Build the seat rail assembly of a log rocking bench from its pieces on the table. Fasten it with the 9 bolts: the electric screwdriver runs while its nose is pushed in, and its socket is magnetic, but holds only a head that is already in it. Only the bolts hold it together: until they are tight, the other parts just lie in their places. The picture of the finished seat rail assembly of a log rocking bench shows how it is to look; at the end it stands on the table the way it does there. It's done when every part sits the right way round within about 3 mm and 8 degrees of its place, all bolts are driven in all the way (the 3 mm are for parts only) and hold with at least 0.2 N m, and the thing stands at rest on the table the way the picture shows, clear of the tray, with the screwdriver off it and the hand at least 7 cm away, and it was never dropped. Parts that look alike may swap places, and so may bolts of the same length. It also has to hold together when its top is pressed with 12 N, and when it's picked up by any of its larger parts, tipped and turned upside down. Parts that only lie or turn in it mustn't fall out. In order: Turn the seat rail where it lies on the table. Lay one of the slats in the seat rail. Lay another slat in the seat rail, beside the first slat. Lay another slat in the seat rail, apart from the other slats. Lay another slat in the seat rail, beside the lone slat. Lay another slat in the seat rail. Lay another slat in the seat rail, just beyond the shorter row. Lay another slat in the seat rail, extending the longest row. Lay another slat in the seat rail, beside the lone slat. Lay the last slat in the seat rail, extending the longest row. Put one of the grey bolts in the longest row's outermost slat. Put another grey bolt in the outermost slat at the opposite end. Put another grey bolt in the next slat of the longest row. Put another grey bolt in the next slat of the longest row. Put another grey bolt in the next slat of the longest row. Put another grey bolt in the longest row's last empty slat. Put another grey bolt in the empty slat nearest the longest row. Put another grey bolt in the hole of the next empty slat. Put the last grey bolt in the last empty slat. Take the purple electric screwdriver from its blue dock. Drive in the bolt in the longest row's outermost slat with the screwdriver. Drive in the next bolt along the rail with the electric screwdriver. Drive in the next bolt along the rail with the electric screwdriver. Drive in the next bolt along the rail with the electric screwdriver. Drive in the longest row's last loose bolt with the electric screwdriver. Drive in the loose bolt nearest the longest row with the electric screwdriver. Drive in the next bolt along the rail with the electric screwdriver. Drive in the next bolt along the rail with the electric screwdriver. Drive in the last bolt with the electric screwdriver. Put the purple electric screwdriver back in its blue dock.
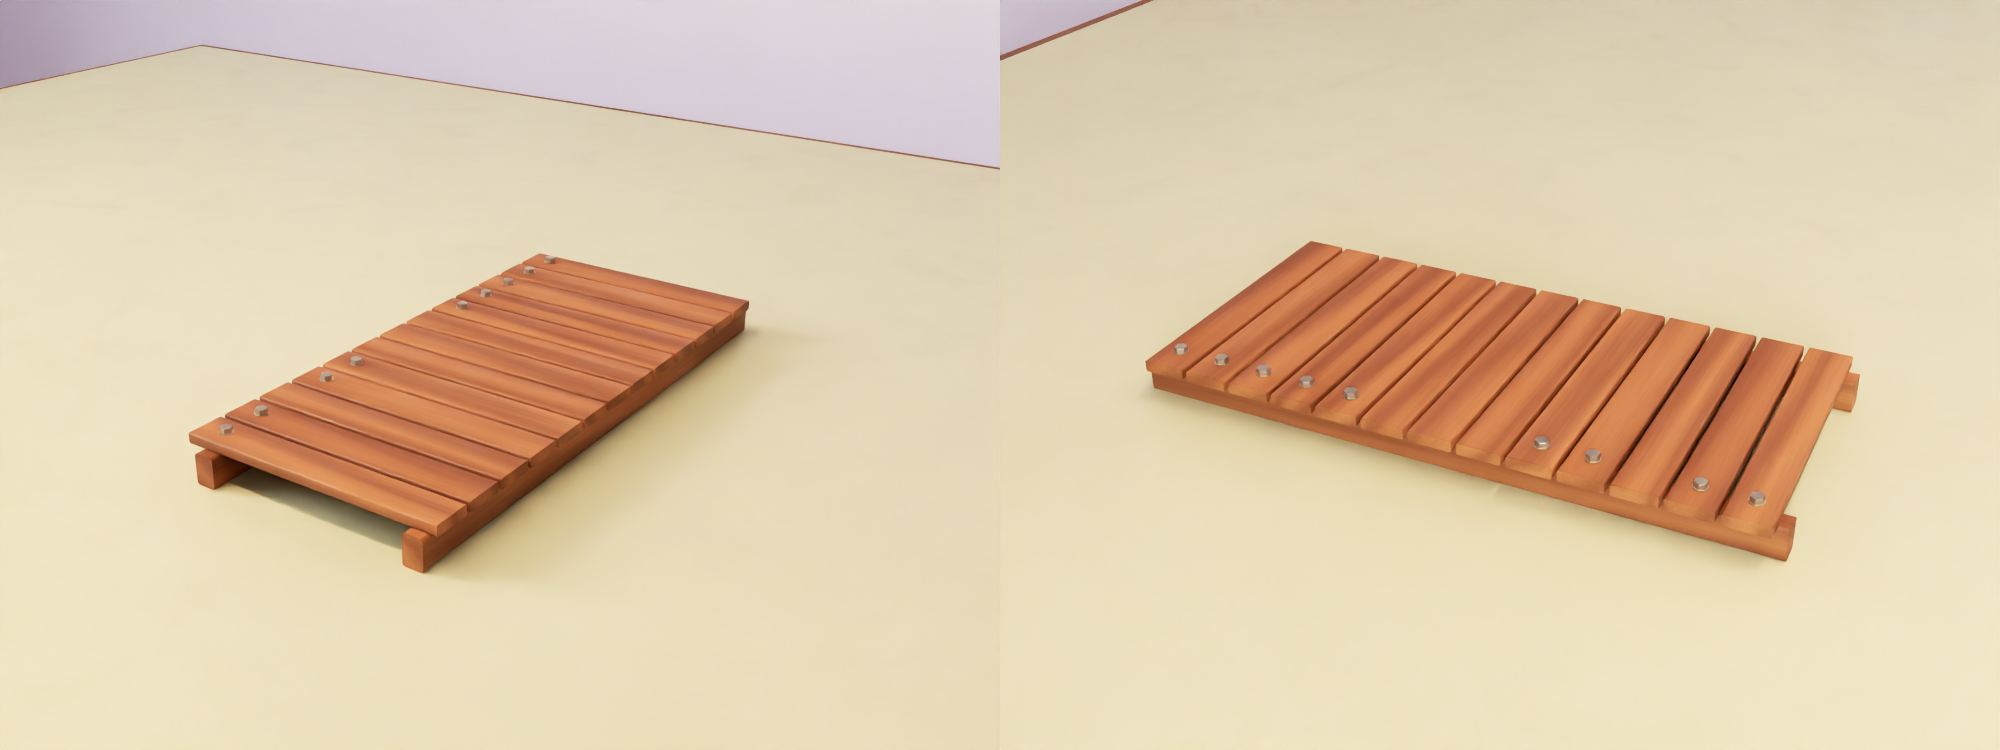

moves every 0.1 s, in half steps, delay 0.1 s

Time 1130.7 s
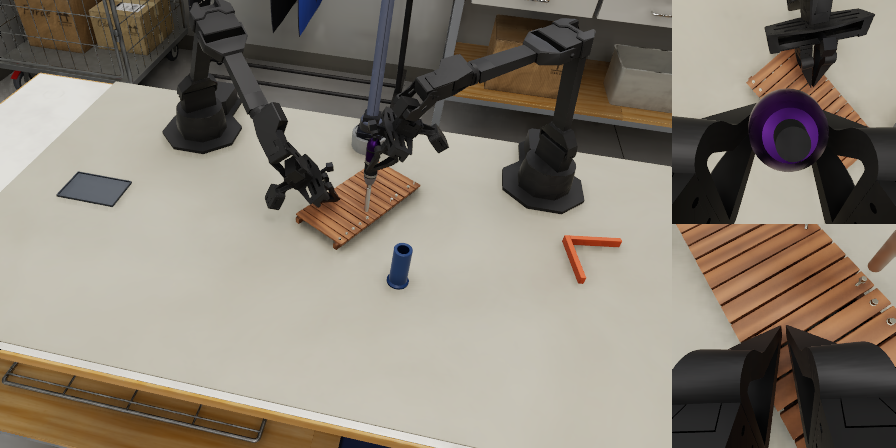C544 R504717496563576516532494405004 L520682482457590498494500600029

hold
hold
hold
hold
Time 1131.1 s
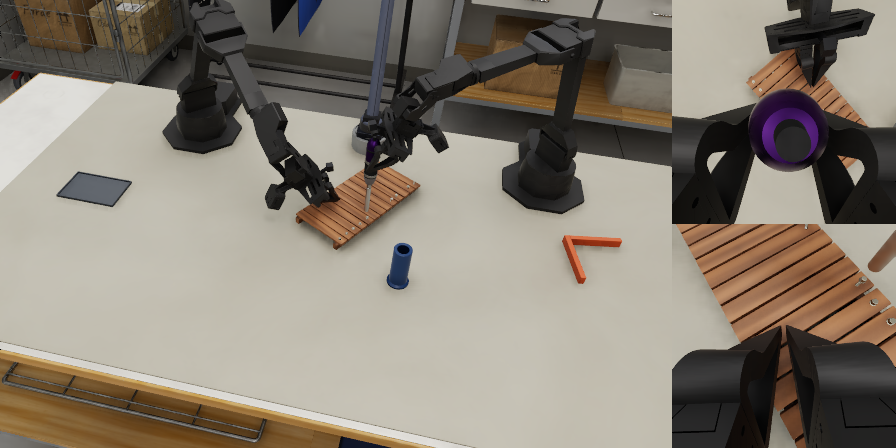C544 R504717496563576516532494405004 L520682482457590498494500600029

hold
hold
hold
hold
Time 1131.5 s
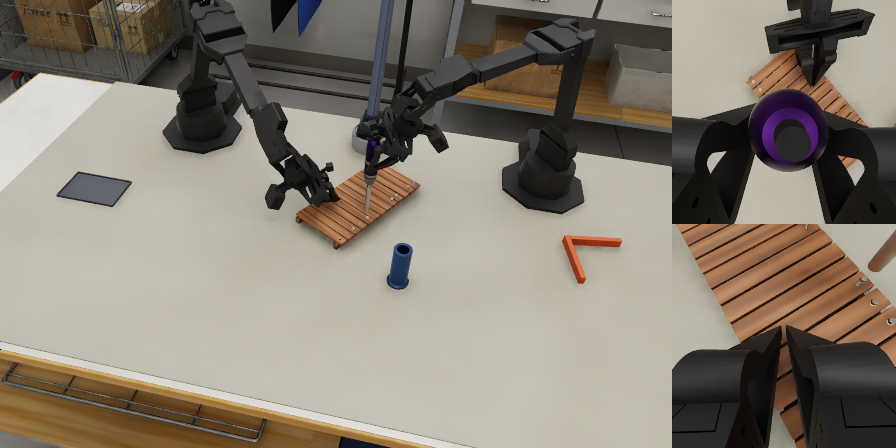C544 R504717496563576516532494405004 L520682482457590498494500600029

hold
hold
hold
hold
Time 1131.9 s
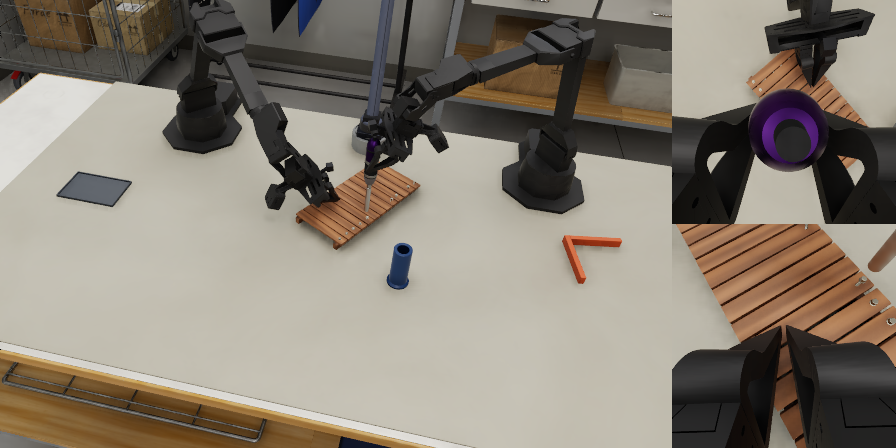C544 R504717496563576516532494405004 L520682482457590498494500600029

hold
hold
hold
hold
